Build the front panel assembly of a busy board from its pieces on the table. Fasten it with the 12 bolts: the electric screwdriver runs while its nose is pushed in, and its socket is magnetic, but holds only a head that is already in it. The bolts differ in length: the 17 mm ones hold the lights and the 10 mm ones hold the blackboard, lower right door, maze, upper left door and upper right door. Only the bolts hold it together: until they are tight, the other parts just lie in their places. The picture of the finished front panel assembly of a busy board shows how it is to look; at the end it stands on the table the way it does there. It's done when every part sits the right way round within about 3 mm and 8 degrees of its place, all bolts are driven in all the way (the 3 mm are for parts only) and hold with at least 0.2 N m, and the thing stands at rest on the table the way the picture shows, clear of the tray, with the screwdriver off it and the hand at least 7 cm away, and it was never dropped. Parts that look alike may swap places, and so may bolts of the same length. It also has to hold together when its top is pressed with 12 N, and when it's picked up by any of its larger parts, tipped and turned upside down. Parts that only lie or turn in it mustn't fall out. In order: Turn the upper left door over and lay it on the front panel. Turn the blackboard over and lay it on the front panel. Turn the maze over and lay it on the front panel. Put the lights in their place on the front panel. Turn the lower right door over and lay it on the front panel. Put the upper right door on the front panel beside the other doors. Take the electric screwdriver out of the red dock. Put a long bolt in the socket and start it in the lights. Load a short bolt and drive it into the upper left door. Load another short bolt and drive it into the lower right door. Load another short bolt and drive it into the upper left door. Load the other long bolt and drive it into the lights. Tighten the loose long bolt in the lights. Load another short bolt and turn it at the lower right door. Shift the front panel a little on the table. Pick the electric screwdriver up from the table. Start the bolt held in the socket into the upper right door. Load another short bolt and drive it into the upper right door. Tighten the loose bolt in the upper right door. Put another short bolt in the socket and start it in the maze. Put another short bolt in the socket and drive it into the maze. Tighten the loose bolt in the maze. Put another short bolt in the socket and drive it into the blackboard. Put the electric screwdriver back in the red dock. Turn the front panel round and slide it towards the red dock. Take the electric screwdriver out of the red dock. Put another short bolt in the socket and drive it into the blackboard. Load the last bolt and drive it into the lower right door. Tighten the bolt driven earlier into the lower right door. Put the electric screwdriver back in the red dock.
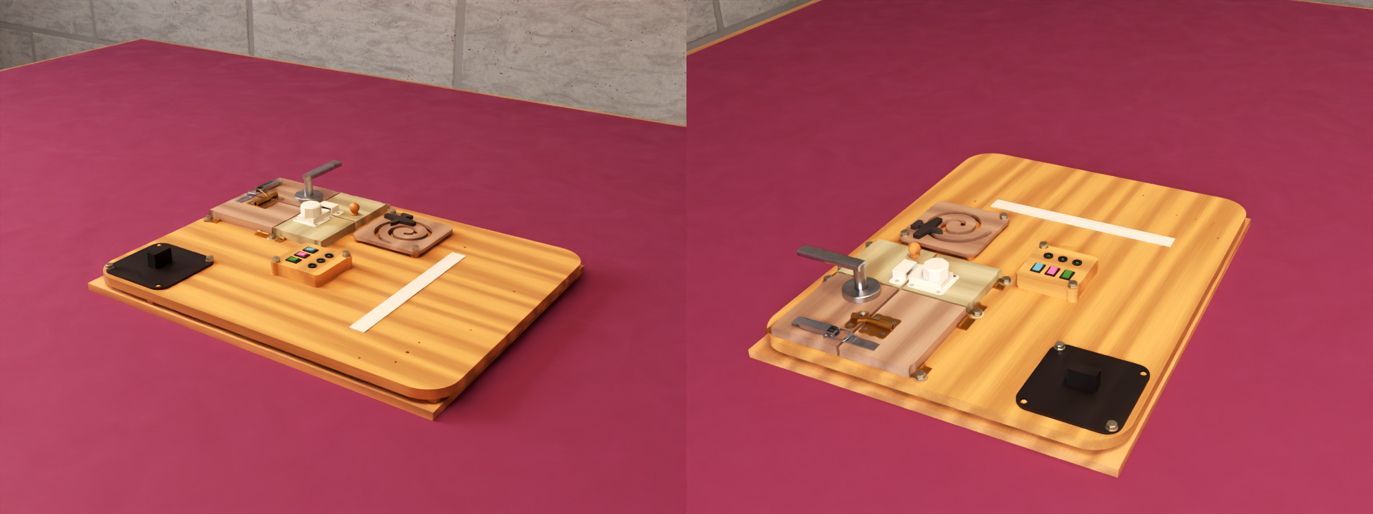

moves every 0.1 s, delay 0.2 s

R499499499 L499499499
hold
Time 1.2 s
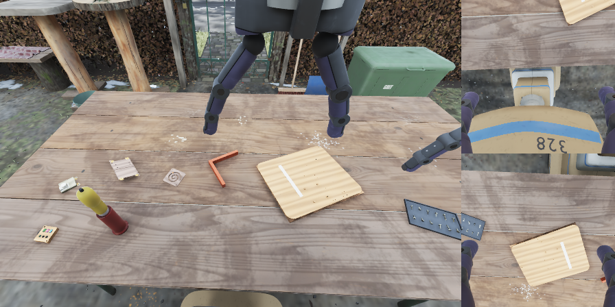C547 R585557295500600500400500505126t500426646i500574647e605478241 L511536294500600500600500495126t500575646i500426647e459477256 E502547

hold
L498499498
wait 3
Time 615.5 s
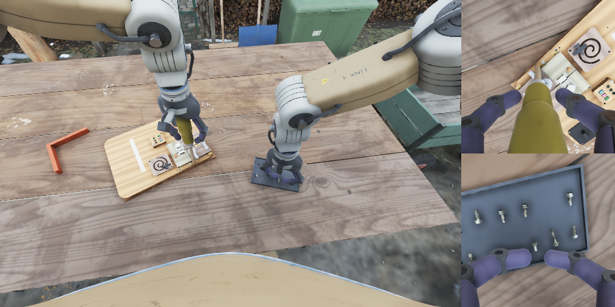C557 R536637312510599494588488454012t500485630i500514631e566530304 L469604330497600498402497519037t500527646i500474647e429515303 E500557

hold
Lt500497500i500503500
Lt500494500i500506500
hold
Lt500494500i500506500
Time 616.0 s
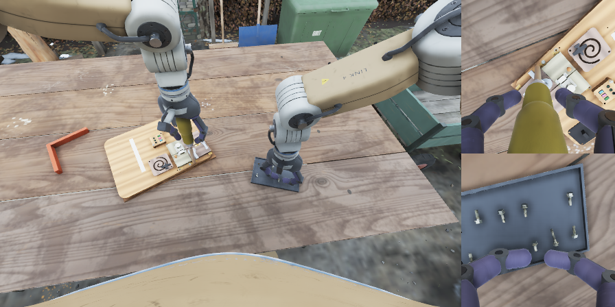C557 R536637312510599494588488454012t500485630i500514631e566530304 L469604330497600498402497519035t500526646i500475647e429515303 E500557

Lt500494500i500502500
Lt500497499i500504499
Lt500485494i500523491
Lt500475487i500538480
Lt500469483i500544472
hold
Lt500469484i500544473
hold
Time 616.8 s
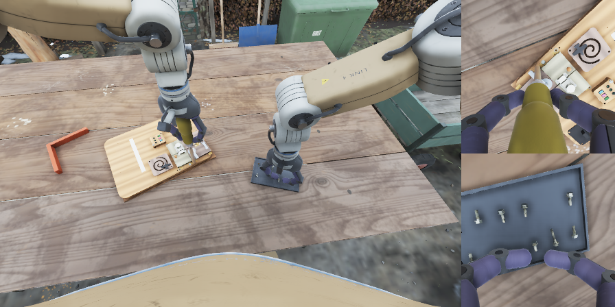C557 R536637312510599494588488454012t500485630i500514631e566530304 L469604330497600498402497519022t500519646i500480646e429515303 E500557

hold
hold
hold
hold
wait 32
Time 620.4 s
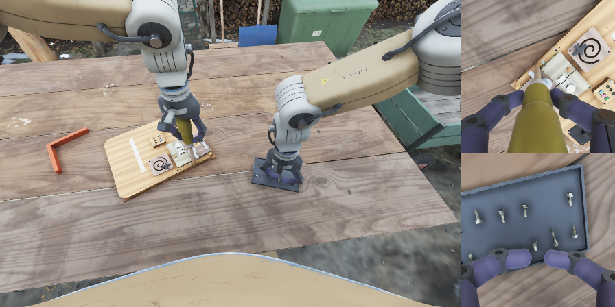C557 R536637312510599494588488454012t500485630i500514631e566530304 L469604330497600498402497519022t500519646i500480646e429515303 E500557

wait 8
R500499499
R500501499500498500500
R501503499500497500500e501508501
R501504499500497500500
R501504499500498500500e501509500
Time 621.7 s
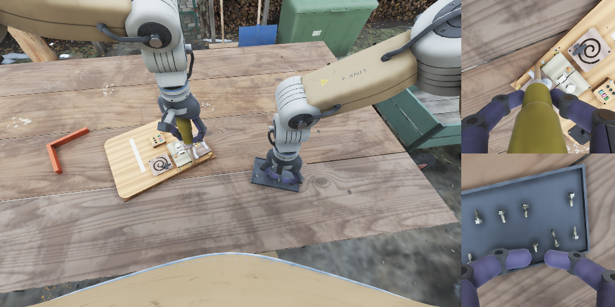C557 R536638312511599494589488455012t500485630i500514631e566530305 L469604330497600498402497519022t500519646i500480646e429515303 E500557

R500504498
R500502499501499500500 L500500498
R500502499
R500501499
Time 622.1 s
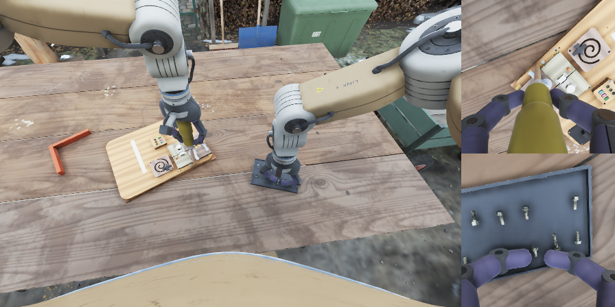C557 R537642312511599494590488458012t500485630i500514631e567536305 L469607330497600498402497519022t500519646i500480646e429516303 E500557

R500501499
R500501499
R500498499 L500499499500500500500
hold
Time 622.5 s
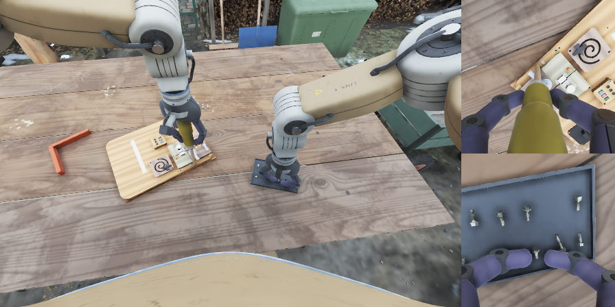C557 R536643313511599495590488458011t500486629i500514631e567536305 L469607330497600498402497519022t500519646i500480646e429516303 E500557

hold
hold
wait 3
Rt500501500i500499499
R500501499t500503499i500496498
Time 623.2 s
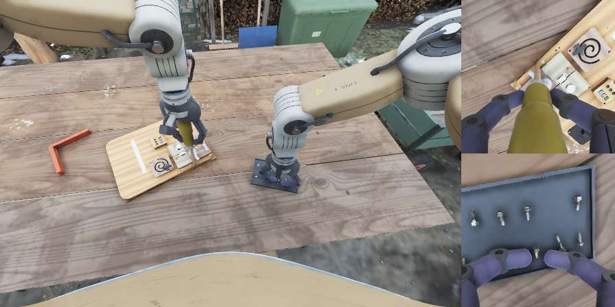C557 R536643313511599495590488458012t500486630i500514631e567536305 L469607330497600498402497519022t500519646i500480646e429516303 E500557

R500503499
Rt500502499i500496498
Rt500501500i500497499
R501501498
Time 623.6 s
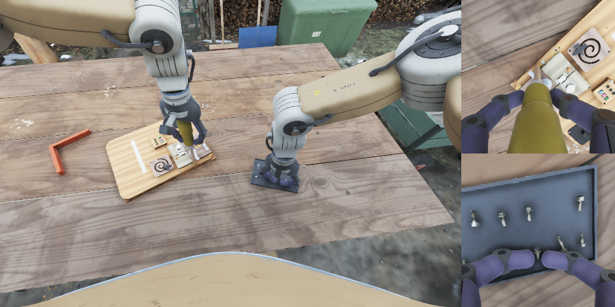C557 R536643313511599495590488458005t500489628i500511629e566537305 L469607330497600498402497519022t500519646i500480646e429516303 E500557

Rt500501501i500498500
R501501498t500501501
Rt500501501i500498500
Rt500501501
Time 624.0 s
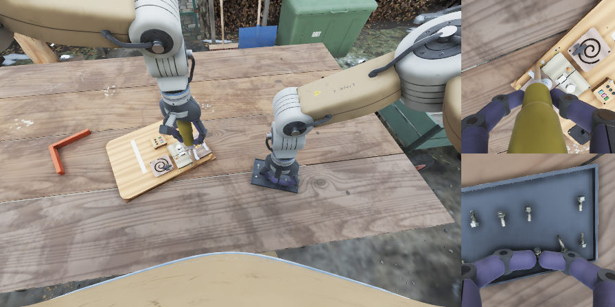C557 R536644313511599495590488458001t500490627i500508628e566537305 L469607330497600498402497519022t500519646i500480646e429516303 E500557

hold
Rt500501501i500498499
hold
hold
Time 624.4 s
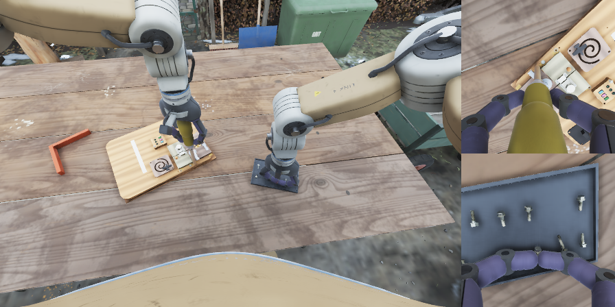C557 R536644313511599495590488458000t500492627i500507629e566537305 L469607330497600498402497519022t500519646i500480646e429516303 E500557

hold
hold
hold
Rt500501501i500497499
R501498499t500502500i500495498
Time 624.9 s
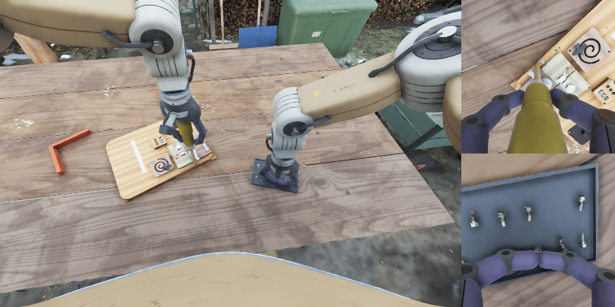C557 R536644313511599495590488458000t500492627i500507629e566537305 L469607330497600498402497519022t500519646i500480646e429516303 E500557

R501496499t500503500
R501493499i500495497
R500489499t500504498i500495497
R500487499i500494497
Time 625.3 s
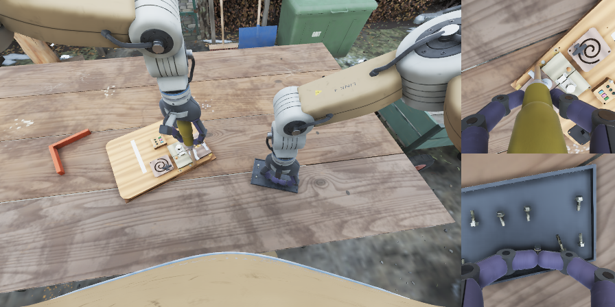C557 R536643313511599495590488458000t500492628i500506629e567537305 L469607330497600498402497519022t500519646i500480646e429516303 E500557

R500486498
R500490498
hold
hold
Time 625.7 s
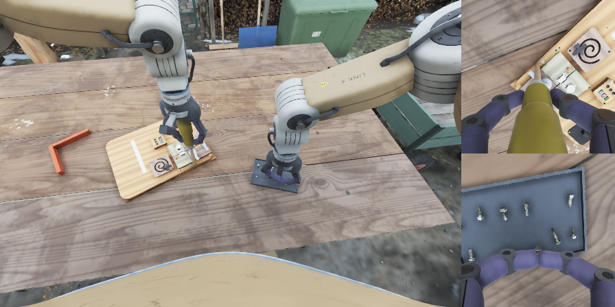C557 R536639312511599495590488458000t500493628i500506629e568533305 L469607330497600498402497519022t500519646i500480646e429516303 E500557

hold
hold
hold
hold
hold
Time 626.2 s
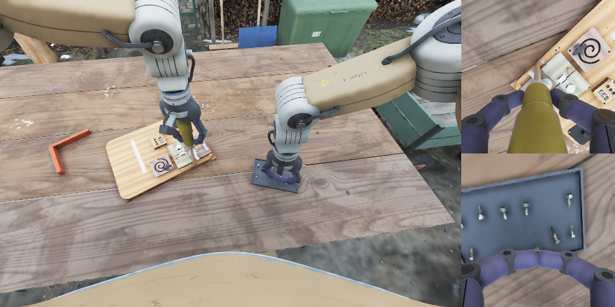C557 R536638312511599495590488458000t500493628i500506629e568532305 L469607330497600498402497519022t500519646i500480646e429516303 E500557

hold
Rt500502499i500498499
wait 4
Rt500502499
hold
hold
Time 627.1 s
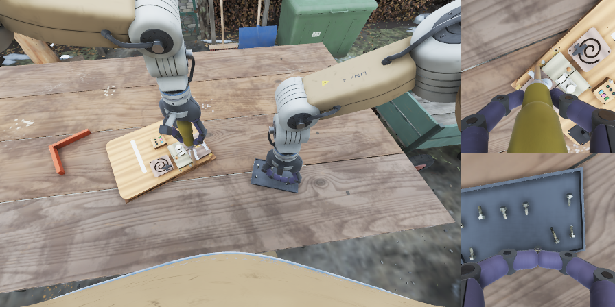C557 R536638312511599495590488458000t500493628i500506629e568533305 L469607330497600498402497519022t500519646i500480646e429516303 E500557

Rt500502499
hold
hold
hold
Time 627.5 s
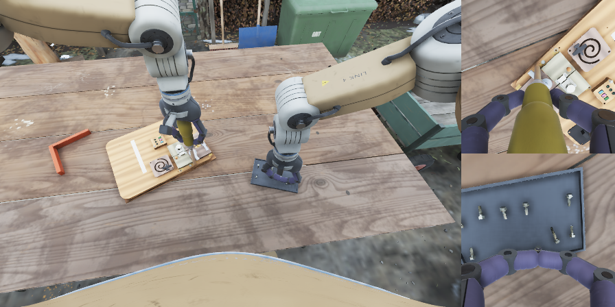C557 R536638312511599495590488458000t500493628i500506629e568533305 L469607330497600498402497519022t500519646i500480646e429516303 E500557

hold
hold
Rt500502499
hold
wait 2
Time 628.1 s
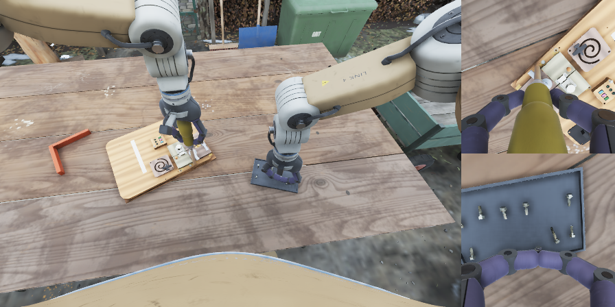C557 R536638312511599495590488458000t500494628i500506629e568533305 L469607330497600498402497519022t500519646i500480646e429516303 E500557

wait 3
R500497499 L500499498
R500492499500501500500 L500497499
R500486499500504500500t500501500i500497499 L500493499
R500481499501511500500 L500484499
R500480500502519500500 L500476498
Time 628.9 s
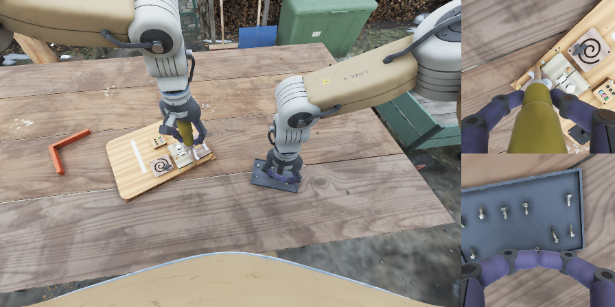C557 R536637312511599495590488458000t500494628i500506629e568532305 L469607330497600498402497519022t500519646i500480646e429516303 E500557

R500486500502529500500t500502499i500497498 L500474496e501482494
R500492500503537500500 L500478496e502481493
R500495500504542500500 L500484496
R499496501503544500500i500496498 L500490495500500500500
